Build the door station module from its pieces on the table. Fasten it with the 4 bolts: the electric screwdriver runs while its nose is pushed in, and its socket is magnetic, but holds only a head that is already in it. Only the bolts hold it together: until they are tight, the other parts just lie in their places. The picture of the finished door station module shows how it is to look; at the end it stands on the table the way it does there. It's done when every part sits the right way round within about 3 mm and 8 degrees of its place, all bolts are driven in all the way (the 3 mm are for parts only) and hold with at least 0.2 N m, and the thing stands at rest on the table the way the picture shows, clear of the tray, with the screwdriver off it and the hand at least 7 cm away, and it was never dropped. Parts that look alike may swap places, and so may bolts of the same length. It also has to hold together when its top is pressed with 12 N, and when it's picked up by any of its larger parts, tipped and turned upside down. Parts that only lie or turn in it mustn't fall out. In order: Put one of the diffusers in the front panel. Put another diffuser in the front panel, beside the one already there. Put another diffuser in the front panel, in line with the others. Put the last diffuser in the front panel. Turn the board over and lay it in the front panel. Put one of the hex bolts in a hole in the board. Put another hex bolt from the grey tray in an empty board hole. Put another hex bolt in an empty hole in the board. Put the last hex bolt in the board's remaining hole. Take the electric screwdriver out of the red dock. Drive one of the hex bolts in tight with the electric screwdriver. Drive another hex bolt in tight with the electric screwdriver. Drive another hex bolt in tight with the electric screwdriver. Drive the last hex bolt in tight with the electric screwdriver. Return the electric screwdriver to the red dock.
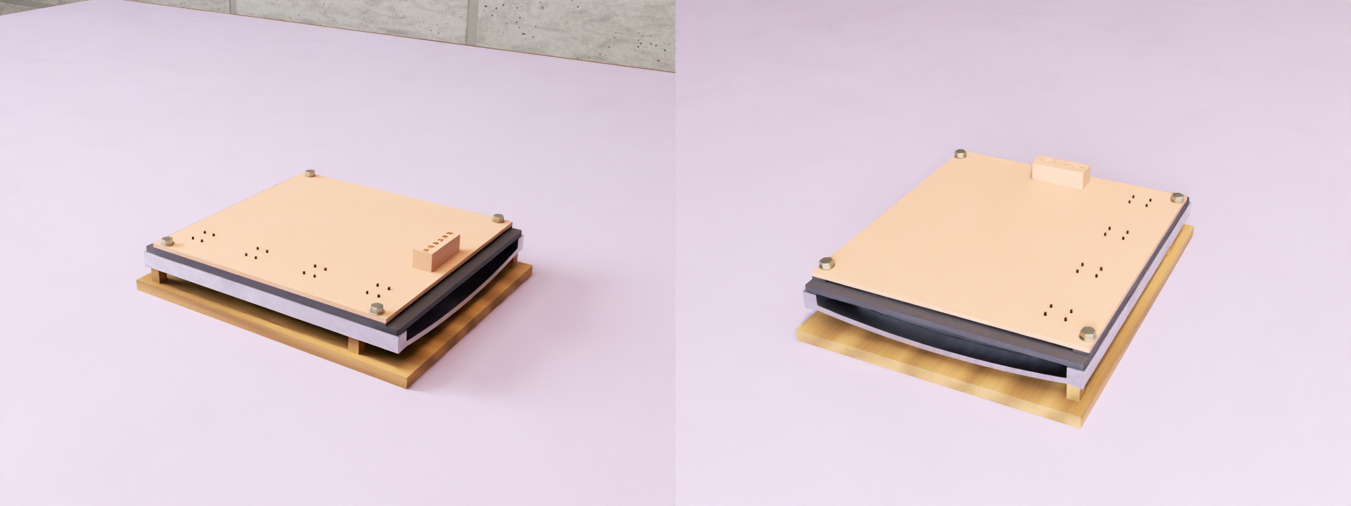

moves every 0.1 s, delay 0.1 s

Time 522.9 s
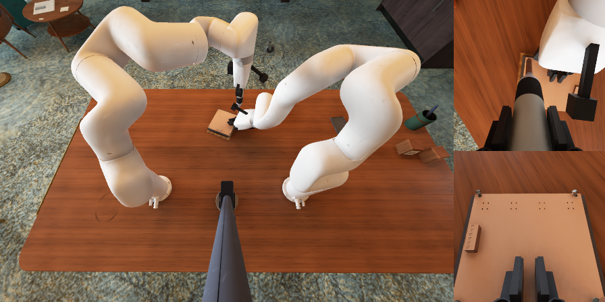C565 R509682381430564532541500591010e575558317 L519638393500600500472500404031e447561316

hold
hold
hold
hold
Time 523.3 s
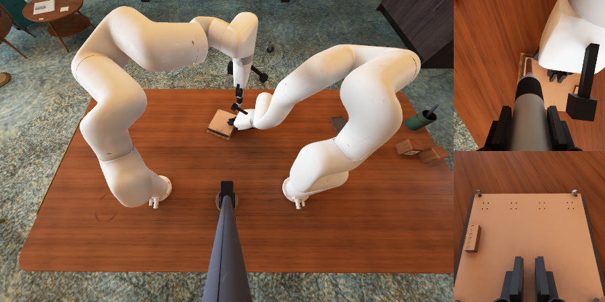C565 R509682381430564532541500591010e575558317 L519638393500600500472500404031e447561316

hold
hold
hold
hold
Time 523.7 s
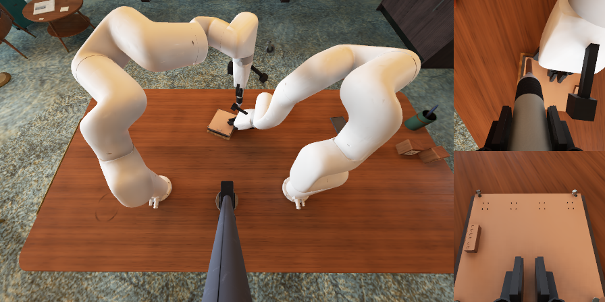C565 R509682381430564532541500591010e575558317 L519638393500600500472500404031e447561316

hold
hold
hold
hold
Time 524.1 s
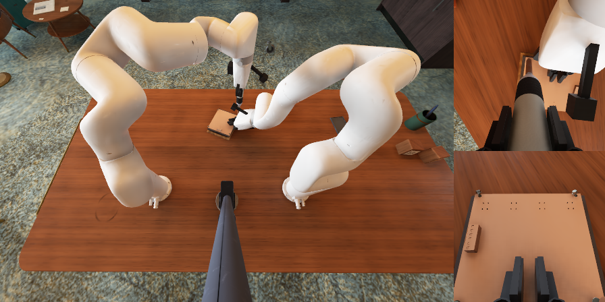C565 R509682381430564532541500591010e575558317 L519638393500600500472500404031e447561316

hold
hold
hold
hold
